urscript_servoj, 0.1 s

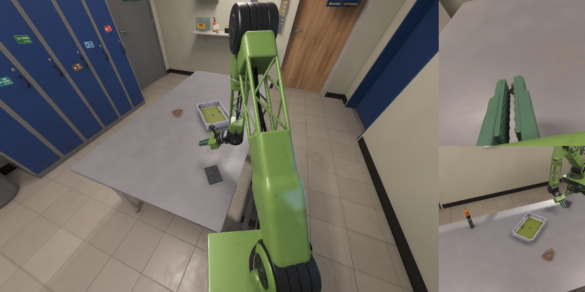R joints -6 45 135 110 63 1, 676 268 93, 22 87 -45, 97 -25 -1, 8. Torso joints 583. Base. Head -4 46. Camera 20 189 745, 69 -5 -72, -7 -100 0
servoj([-0.1061, 0.7778, 2.3601, 1.9123, 1.0982, 0.0113])
rq_move(235)
set_torso([0.583])
set_base([0.000, 0.000, 0.0000])
set_head([-0.0694, 0.8026])

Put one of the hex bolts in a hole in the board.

servoj([-0.1081, 0.7695, 2.2800, 1.7840, 1.0282, 0.1128])
rq_move(255)
set_base([0.000, 0.000, -0.0001])
